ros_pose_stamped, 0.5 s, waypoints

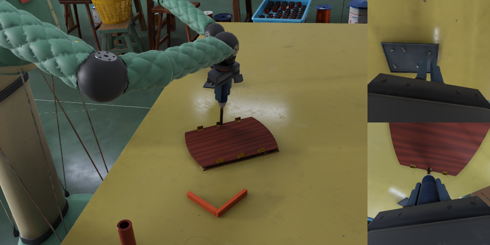R 749 97 933, -12 21 -97, -55 -83 -11, 36. L 639 472 802, 0 -1 -100, -26 -97 1, 10. Camera 1040 -1172 1655, -28 80 -54, 96 28 -9
right_pose: {position: {x: 0.7488, y: 0.0967, z: 0.9331}, orientation: {x: -0.952, y: 0.280, z: 0.087, w: 0.083}}
right_gripper: {position: 0.0356}
left_pose: {position: {x: 0.6390, y: 0.4722, z: 0.8021}, orientation: {x: 0.991, y: -0.130, z: 0.000, w: 0.003}}
left_gripper: {position: 0.0101}

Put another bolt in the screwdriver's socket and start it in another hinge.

right_pose: {position: {x: 0.7212, y: 0.1202, z: 0.9392}, orientation: {x: -0.959, y: 0.283, z: 0.007, w: 0.012}}
right_gripper: {position: 0.0000}
left_pose: {position: {x: 0.6401, y: 0.4720, z: 0.7776}, orientation: {x: 0.997, y: -0.082, z: -0.002, w: 0.000}}
